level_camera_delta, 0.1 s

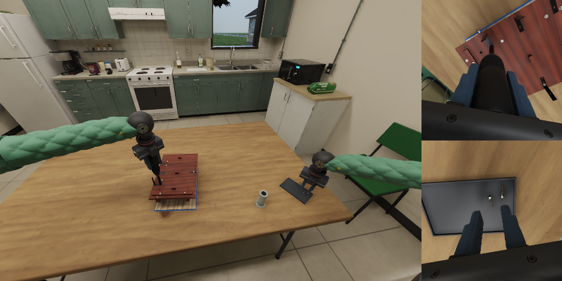R 516 682 484, 1 100 0, 73 -1 -68, 26. L -255 476 467, -1 100 0, 65 0 76, 36. Base. Camera 1492, 0 60 80, 100 0 0

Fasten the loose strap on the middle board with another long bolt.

R500500500 L500505500500500500490 B500500500
